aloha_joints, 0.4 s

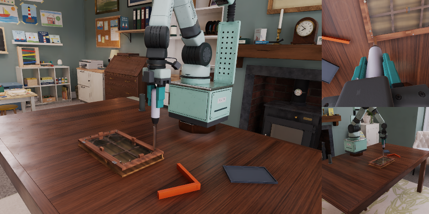R joints -2 31 19 116 -16 36 32, 408 99 212, 0 0 -100, 0 -100 0, 31. Camera 949 649 395, -70 -67 -25, -70 71 3
[-0.043, 0.535, 0.328, 2.021, -0.285, 0.628, 0.561, 0.33]

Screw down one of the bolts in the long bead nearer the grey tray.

[-0.047, 0.543, 0.324, 2.028, -0.290, 0.612, 0.566, 0.00]
